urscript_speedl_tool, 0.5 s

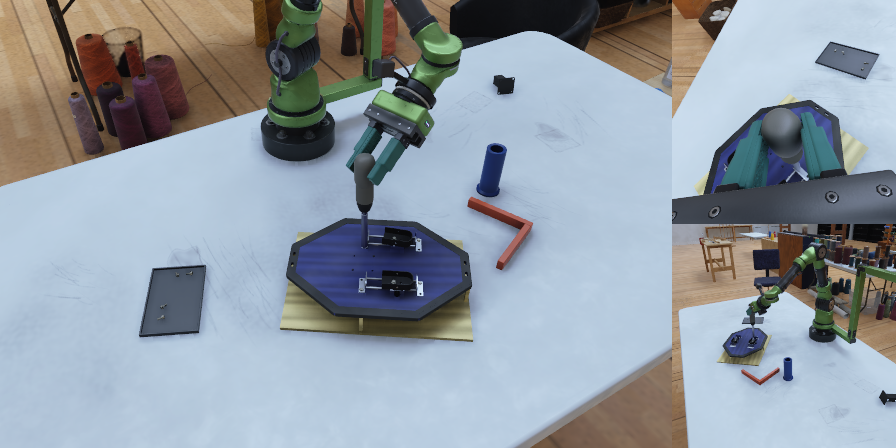R 42 552 717, -55 58 -59, -72 3 70, 34. Camera 768, -1 68 73, 100 1 0

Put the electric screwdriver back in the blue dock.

speedl(in_tool([0.059, -0.002, -0.043, 0.00, 0.00, 0.00]), a=5)
rq_move(189)
